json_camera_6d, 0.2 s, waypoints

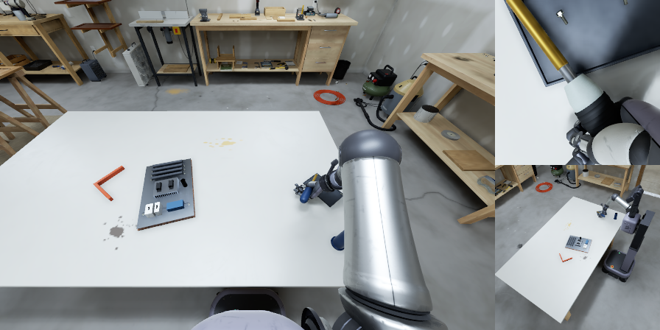R 211 85 718, -81 -17 57, 18 84 51, 0, tips 14 55 98, 17 60 104, 4 32 101, -11 48 102. Base. Head 0 50. Camera 1407, 0 -65 -76
{"arm": {"position": [0.211, 0.085, 0.718], "rotation": [0.561, -0.511, 0.652, 0.181, 0.844, 0.505], "gripper": 0.000, "thumb": [0.014, 0.055, 0.098], "index": [0.017, 0.060, 0.104], "middle": [0.004, 0.032, 0.101], "ring": [-0.011, 0.048, 0.102]}, "base": [0.000, 0.000, 0.000], "head": [-0.001, 0.866]}

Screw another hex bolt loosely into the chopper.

{"arm": {"position": [0.210, 0.086, 0.717], "rotation": [0.556, -0.512, 0.654, 0.170, 0.841, 0.513], "gripper": 0.000, "thumb": [0.015, 0.066, 0.092], "index": [0.017, 0.052, 0.103], "middle": [0.004, 0.029, 0.100], "ring": [-0.011, 0.048, 0.102]}, "base": [0.000, 0.000, 0.000], "head": [0.000, 0.866]}
